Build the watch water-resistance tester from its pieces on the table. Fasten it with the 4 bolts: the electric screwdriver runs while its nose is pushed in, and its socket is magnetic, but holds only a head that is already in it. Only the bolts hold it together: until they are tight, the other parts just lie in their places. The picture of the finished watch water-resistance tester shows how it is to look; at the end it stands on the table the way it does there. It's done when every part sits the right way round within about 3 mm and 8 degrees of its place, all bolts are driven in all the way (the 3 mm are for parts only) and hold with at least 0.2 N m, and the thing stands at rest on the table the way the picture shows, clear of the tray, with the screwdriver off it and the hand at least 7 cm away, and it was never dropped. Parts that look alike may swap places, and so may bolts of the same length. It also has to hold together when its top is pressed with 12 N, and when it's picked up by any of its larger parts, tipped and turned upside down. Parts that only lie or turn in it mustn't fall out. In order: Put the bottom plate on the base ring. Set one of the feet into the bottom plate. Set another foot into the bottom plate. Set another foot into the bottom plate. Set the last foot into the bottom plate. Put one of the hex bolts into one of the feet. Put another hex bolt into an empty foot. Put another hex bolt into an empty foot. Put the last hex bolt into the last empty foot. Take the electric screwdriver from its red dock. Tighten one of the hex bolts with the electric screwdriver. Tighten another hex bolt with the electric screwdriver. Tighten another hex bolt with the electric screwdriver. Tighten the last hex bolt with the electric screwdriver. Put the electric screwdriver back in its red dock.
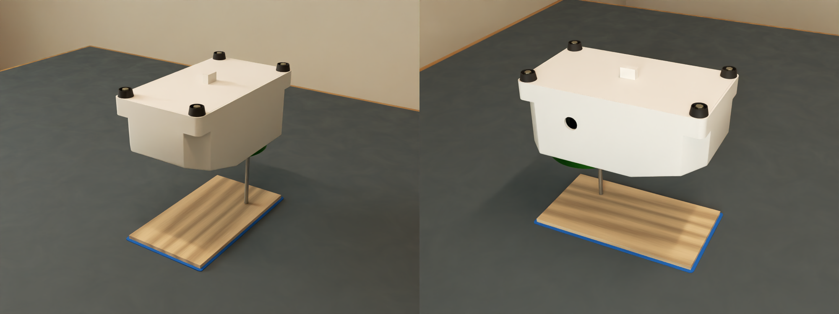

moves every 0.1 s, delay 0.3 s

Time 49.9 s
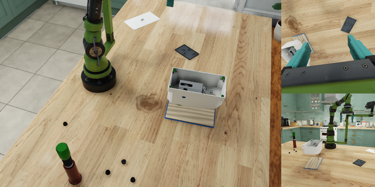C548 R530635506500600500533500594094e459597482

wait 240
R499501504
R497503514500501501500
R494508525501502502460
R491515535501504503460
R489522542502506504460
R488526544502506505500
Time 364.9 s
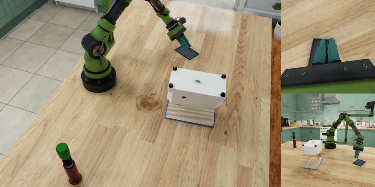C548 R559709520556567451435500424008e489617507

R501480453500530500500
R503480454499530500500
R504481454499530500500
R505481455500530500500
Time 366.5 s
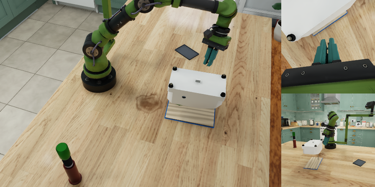C548 R566676448483597481424500565008e498617470

R506482456517504480500
R506483455517501479500
R505486455516500480500
R505490457515500482500
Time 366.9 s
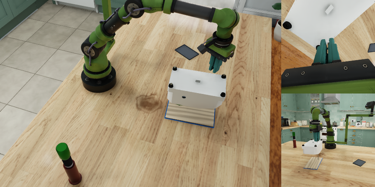C548 R568668430510599509435499576008e491614455

R504498463512500486500
R503507471508500490500
R503512483504500494500
R502512493
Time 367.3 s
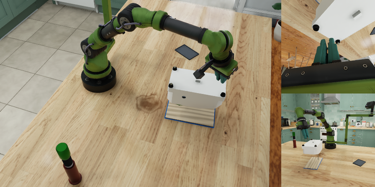C548 R570664412534589531434499576008e487620440

R501508498
hold
R500501500
hold
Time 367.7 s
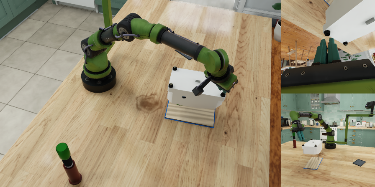C548 R571668408539586534434500575008e487623436

hold
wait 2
R500500500501500500500
hold
hold
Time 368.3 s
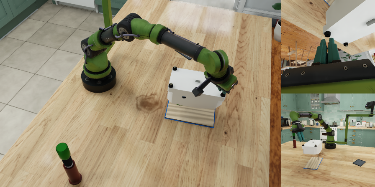C548 R571668408539586534434500575008e487623436

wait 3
R499503500
R499508500
R500510500
R500510501
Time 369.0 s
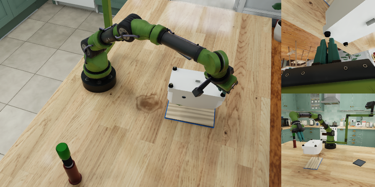C548 R571669408539585535434499575008e487623436

R501508500
R501506500
R500504500
R500503500
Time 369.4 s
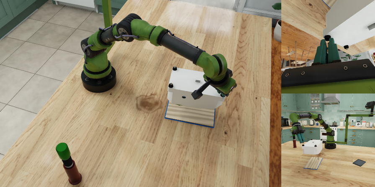C548 R571673408539585535434499575008e487623436

R500503499
R500503500
R499502500
R500502500
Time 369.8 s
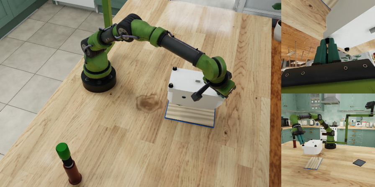C548 R571674408539585535434499575008e487623435

hold
hold
hold
hold
hold
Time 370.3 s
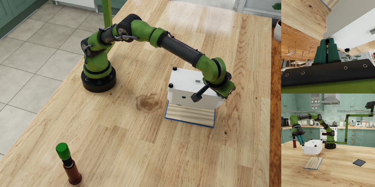C548 R571675408539585535434499575008e487623435

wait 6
R499501499
hold
hold
hold
R501500499
hold
R501500501
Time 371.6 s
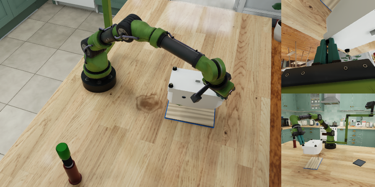C548 R571675407539585535434499575008e487623435

hold
hold
R500500501
hold
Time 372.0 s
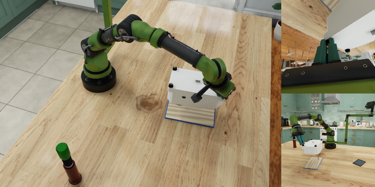C548 R571675407539585535434499575008e487623435

R499499501
R499499500
R499500499
R499500498
hold
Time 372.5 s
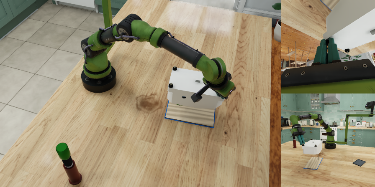C548 R571675408539585535434499575008e487623435

R500501498
hold
R501501500
hold
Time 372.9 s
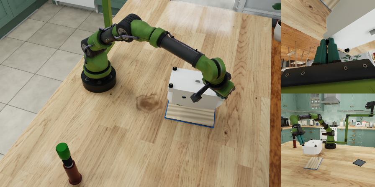C548 R571675407539585535434499575008e487623435

R500502501
R500503500
hold
hold
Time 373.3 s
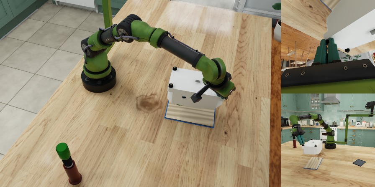C548 R571675407539585535434499575008e487623435

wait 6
R500500500500500500508
hold
hold
hold
hold
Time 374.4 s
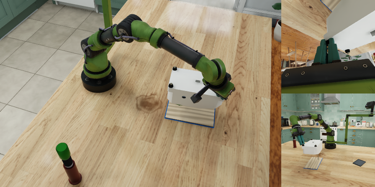C548 R571676407539585535434499575008e487623435

hold
hold
hold
hold
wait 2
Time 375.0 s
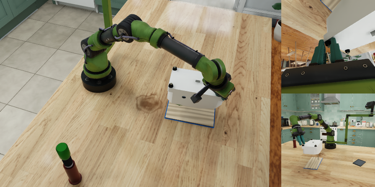C548 R571676407539585535434499575016e487623435

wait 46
R500498500
R500494500
R500489501
R499487501
R495484498499501501540
R483480494496501504540
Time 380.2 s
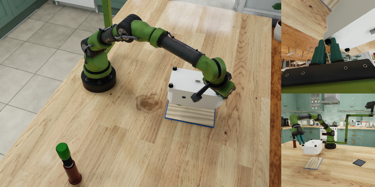C548 R571673407539585535434499575016e487623435

R469480488493501508540
R457487482491501511540
R450496479490502514532
R447501479489502515500
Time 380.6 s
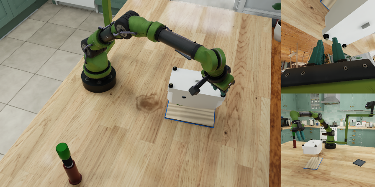C548 R564665405534589529435500576038e484619438

R446504480488502516500
R445504480487502517500
R445504480487502517500
R446505480487502518500
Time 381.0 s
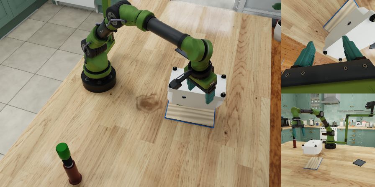C548 R542665395515598513438500578070e477611443

R446506479487503519500
R447505478488503519500
R447504477488503519500
R447504477487502519500
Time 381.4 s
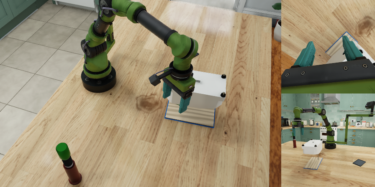C548 R519667386490599493441500581070e472606448

R447503478488502519500
R447502479488502518500
R446501479489502518500
R447500479489502517500
